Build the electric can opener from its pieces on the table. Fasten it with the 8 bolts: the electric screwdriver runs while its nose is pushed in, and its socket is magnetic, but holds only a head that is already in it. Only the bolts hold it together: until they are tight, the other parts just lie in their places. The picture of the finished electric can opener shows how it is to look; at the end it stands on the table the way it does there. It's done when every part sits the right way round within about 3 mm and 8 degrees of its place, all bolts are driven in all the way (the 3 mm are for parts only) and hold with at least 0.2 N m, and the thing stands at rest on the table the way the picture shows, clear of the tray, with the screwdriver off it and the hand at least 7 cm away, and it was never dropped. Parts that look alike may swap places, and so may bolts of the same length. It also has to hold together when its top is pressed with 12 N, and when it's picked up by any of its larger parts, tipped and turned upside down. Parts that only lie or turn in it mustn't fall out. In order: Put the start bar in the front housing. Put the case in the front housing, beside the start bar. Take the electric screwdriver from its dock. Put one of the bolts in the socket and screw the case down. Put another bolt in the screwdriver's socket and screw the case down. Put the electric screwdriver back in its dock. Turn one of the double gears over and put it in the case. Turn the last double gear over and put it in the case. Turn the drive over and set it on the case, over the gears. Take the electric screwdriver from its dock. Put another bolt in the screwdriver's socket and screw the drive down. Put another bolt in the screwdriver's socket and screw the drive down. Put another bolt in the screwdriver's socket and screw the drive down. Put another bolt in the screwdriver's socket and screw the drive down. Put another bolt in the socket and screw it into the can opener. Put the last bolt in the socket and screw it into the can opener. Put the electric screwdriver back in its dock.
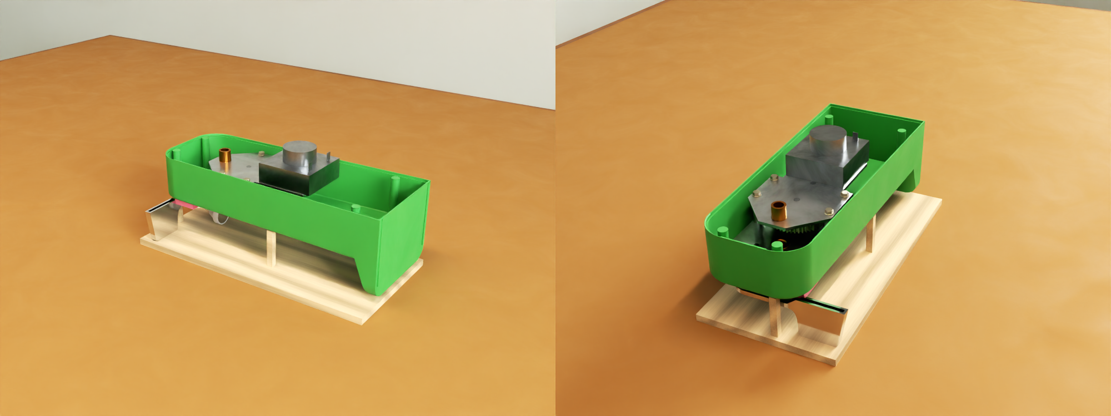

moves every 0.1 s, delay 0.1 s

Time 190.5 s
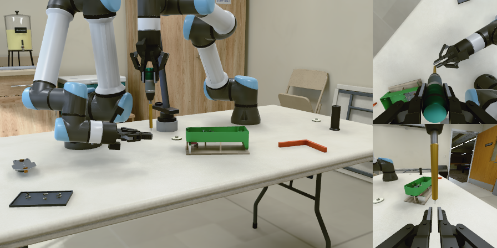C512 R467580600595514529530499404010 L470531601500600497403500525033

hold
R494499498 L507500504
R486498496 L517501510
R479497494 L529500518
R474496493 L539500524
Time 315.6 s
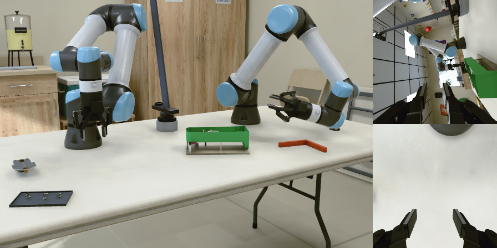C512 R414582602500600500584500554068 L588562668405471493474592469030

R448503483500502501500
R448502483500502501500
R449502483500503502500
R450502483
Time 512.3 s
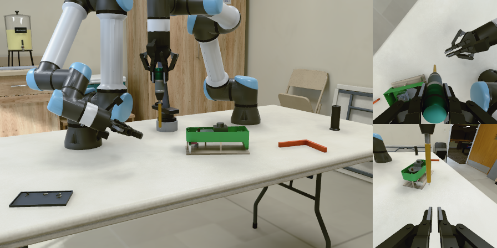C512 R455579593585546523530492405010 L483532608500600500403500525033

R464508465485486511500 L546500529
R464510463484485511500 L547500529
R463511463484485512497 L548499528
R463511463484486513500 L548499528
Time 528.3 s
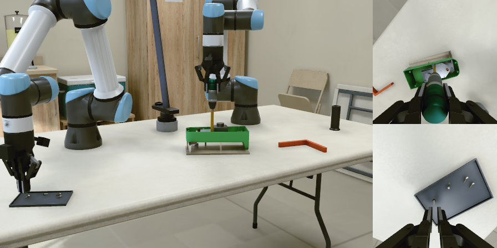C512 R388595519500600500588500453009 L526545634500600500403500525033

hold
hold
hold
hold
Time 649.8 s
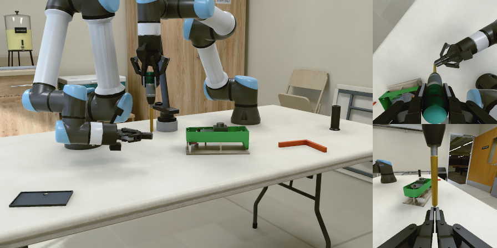C512 R467580601596511527527499404002 L470535602501600500403501525033

L500503500
L500505500
L500506500
L500505500
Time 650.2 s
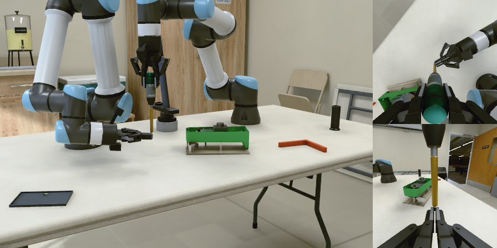C512 R467581601595512527528499404002 L470536602501600500403501525033

L500502500
R500499500 L500499500
hold
L500500500
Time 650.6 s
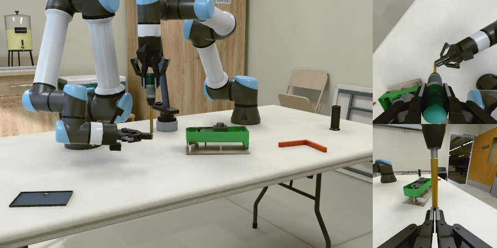C512 R467581601596512527527499404002 L471536602501600500403501525033

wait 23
R500500500500500500514
R500500500500500500504
hold
hold
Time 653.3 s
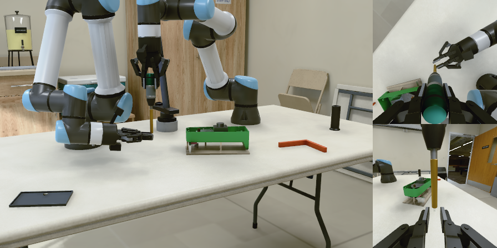C512 R467581601596512527528499404010 L471536602501600500403501525033

hold
hold
L500497500
L500495500
L500494500
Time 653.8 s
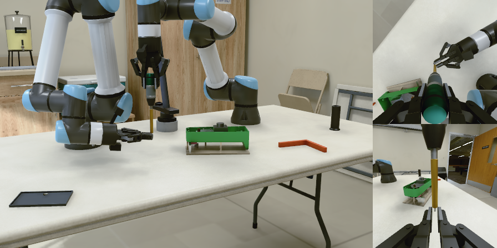C512 R467581601596512527527499404010 L471535602501600500403501525033

L500493500
L500492500
L500491500
L501494500
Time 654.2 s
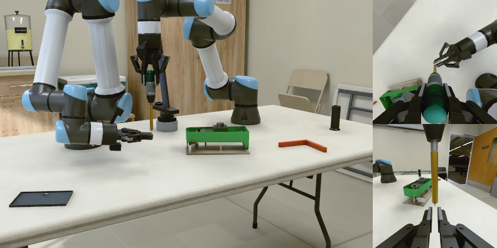C512 R467581601596512527527499404010 L471533602501600500403501525033

hold
L500499500
hold
hold
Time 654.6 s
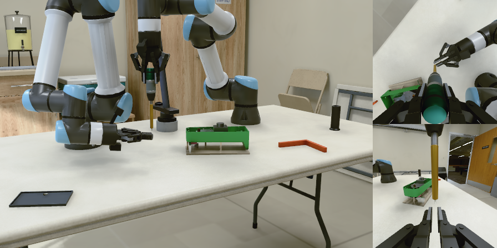C512 R467581601596512527527499404010 L471532602501600500403501525033

hold
hold
hold
hold
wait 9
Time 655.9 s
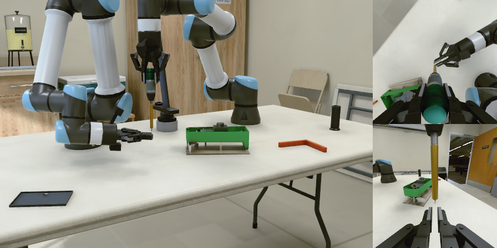C512 R467581601596512527527499404010 L471532602501600500403501525033

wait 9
R492499497 L505499506
R481498493499499501500 L513500513
R472500483496496504500 L523499522
R467504473492491508500 L531501530
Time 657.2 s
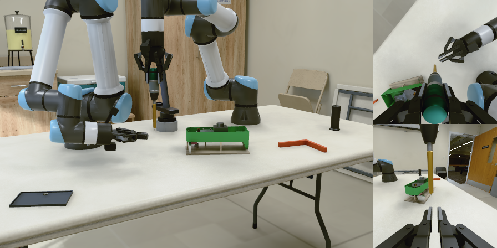C512 R460580597595515529529498404010 L476532607501600500403501525033

R465508464489487512500 L535500536
R466510459488485515500 L537501538
R467510458488486517500 L537501538
R467510457487487518500 L537502538
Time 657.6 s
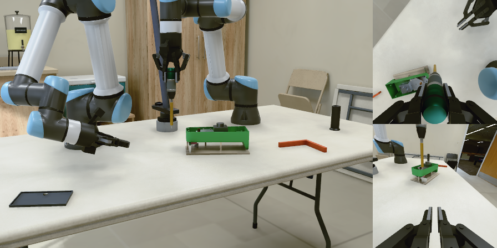C512 R445584580582539542549490413010 L492533623500600500403500525033

R466510456486488519500 L535503536
R465510457486489520500 L532505532
R465510458486491521500 L521509522
R465510457485493522500 L510514510
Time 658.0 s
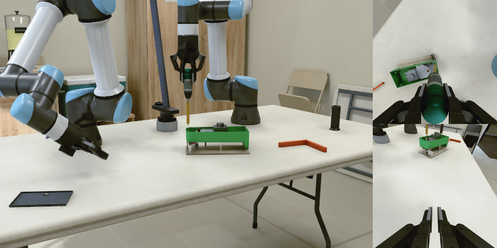C512 R430588561560568542565490425010 L505536637500600499403500525033

R465510457485494522500 L502512503
R464509457484495522500
R464509456484497523500
R465508455483499523500 L500499500
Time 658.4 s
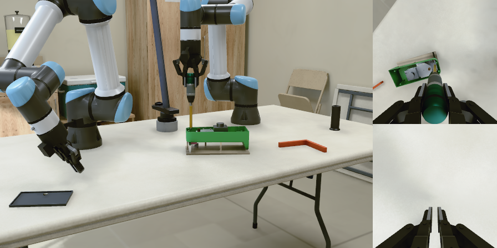C512 R414592542532591528572496431010 L505539638501600500403501525033

R466508457483500521500
R467507460483500520500
R474506468486501516500
R481503477489502512500
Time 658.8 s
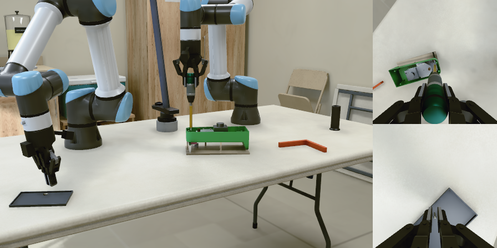C512 R401595526506600507572500431010 L505539638501600500403501525033

R489502487493501508500
hold
hold
R500500500
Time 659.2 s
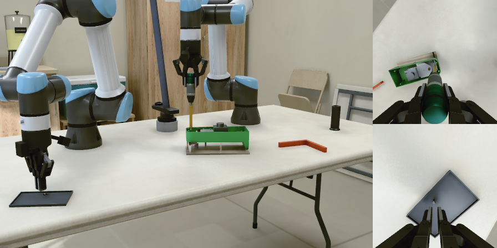C512 R398595523500600501572501430010 L505539638501600500403501525033

hold
hold
hold
hold
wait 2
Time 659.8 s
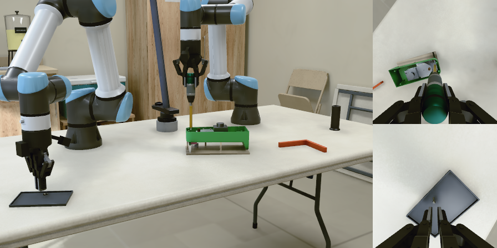C512 R398595523499600500572501430010 L505539638501600500403501525033

hold
hold
hold
hold
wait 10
